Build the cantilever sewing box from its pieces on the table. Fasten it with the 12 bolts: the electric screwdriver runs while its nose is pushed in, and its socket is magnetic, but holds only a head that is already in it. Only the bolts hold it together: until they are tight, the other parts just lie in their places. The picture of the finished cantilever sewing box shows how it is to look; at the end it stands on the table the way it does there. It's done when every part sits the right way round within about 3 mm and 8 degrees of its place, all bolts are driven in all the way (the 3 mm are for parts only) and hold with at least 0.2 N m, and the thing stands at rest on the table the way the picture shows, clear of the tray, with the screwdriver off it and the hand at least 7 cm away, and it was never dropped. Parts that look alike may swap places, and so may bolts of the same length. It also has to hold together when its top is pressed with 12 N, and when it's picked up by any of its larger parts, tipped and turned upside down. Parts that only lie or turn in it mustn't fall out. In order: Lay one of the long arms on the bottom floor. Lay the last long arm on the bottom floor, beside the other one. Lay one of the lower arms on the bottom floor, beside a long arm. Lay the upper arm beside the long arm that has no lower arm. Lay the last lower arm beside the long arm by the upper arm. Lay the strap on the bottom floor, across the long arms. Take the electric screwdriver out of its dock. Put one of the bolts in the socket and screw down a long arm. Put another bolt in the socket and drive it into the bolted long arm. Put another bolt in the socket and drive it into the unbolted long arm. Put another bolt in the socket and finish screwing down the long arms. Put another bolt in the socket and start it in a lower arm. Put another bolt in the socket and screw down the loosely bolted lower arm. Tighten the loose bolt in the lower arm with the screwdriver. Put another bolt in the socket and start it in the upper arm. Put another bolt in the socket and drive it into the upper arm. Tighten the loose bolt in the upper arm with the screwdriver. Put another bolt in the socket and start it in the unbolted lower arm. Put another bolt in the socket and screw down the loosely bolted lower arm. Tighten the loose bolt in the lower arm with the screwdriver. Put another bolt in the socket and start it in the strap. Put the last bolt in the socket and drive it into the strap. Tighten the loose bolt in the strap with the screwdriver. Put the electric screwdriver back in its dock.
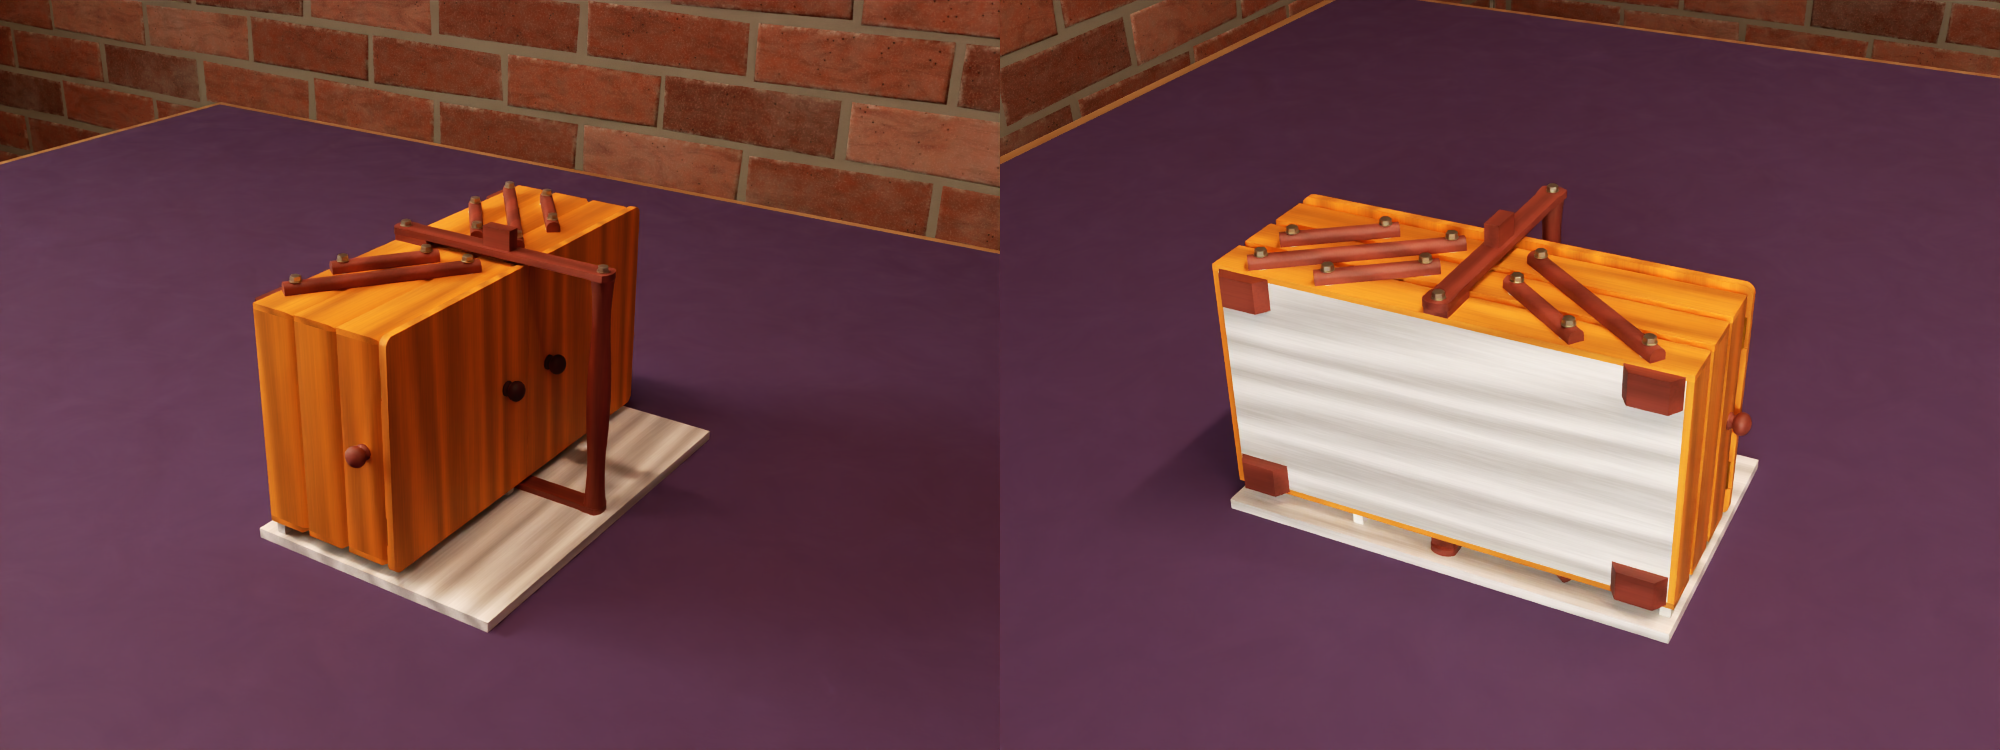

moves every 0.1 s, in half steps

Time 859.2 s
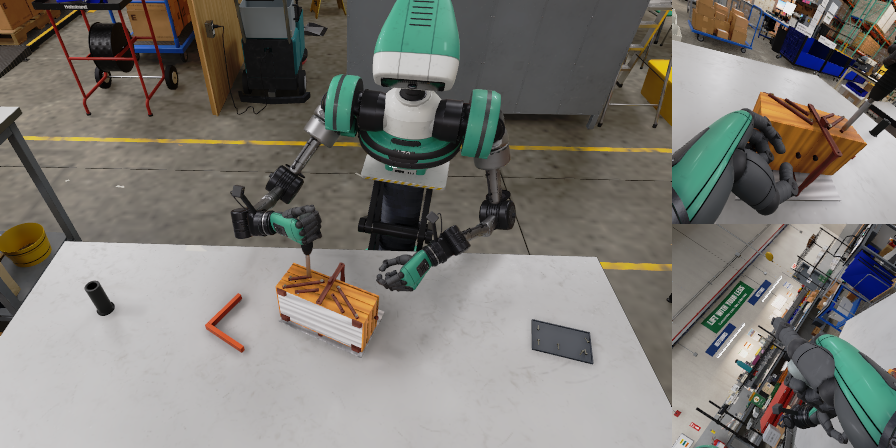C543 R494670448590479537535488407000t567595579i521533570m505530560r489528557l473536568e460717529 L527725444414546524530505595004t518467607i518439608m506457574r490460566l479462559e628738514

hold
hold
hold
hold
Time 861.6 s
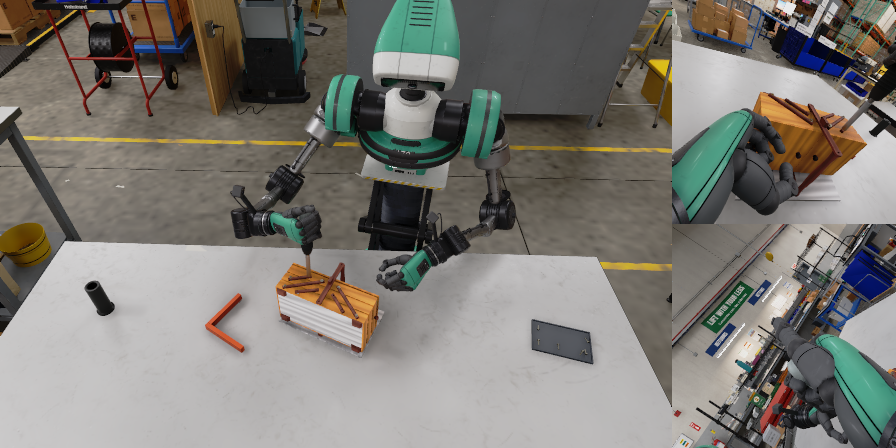C543 R494670448590479537535488407000t567595579i521533570m505530560r489528557l473536568e460717529 L527725444414546524530505595004t518467607i518439608m506457574r490460566l479462559e628738514

hold
hold
hold
hold
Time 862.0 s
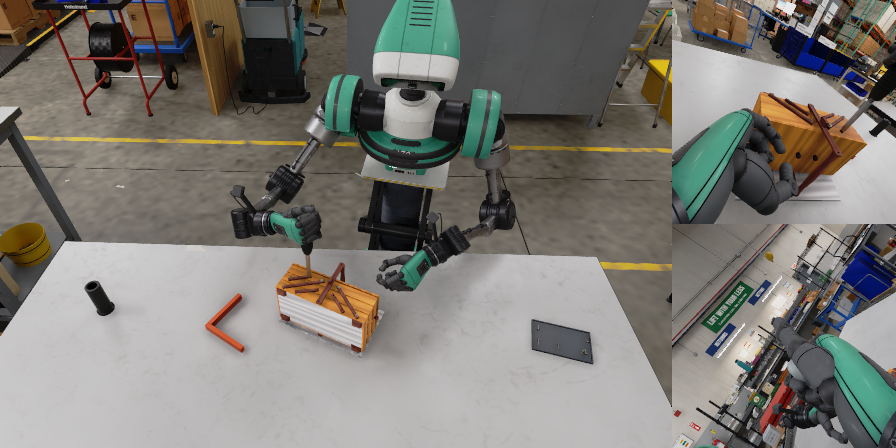C543 R494670448590479537535488407000t567595579i521533570m505530560r489528557l473536568e460717529 L527725444414546524530505595004t518467607i518439608m506457574r490460566l479462559e628738514

hold
hold
hold
hold
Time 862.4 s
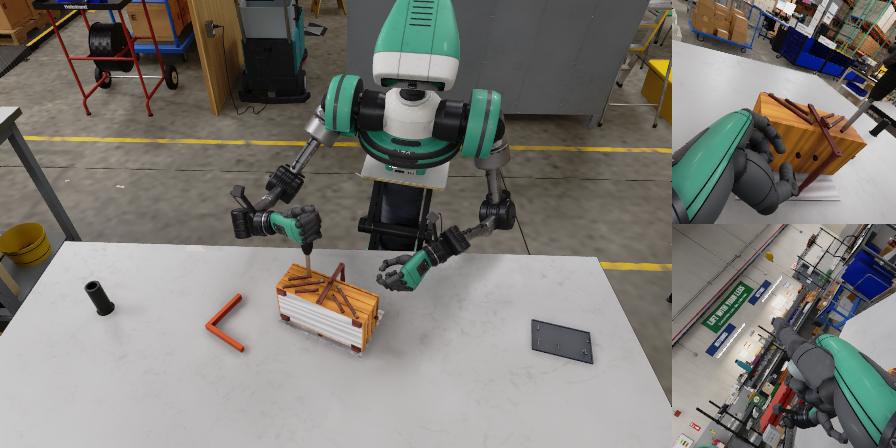C543 R494670448590479537535488407000t567595579i521533570m505530560r489528557l473536568e460717529 L527725444414546524530505595004t518467607i518439608m506457574r490460566l479462559e628738514

hold
hold
hold
hold
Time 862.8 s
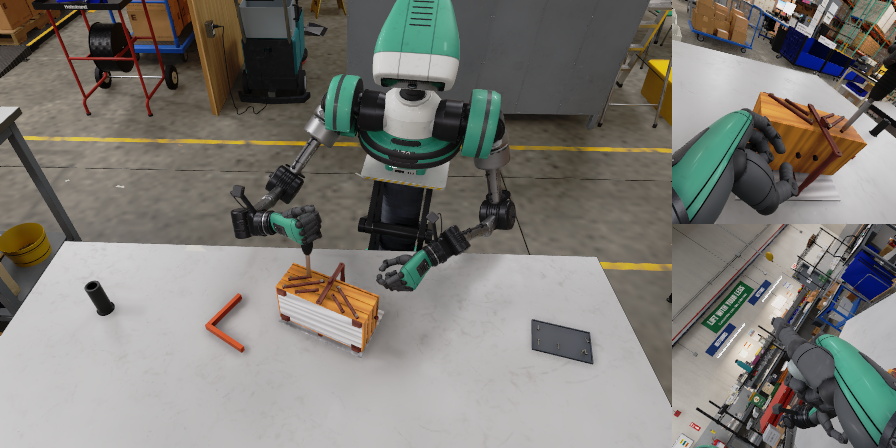C543 R494670448590479537535488407000t567595579i521533570m505530560r489528557l473536568e460717529 L527725444414546524530505595004t518467607i518439608m506457574r490460566l479462559e628738514

hold
hold
hold
hold
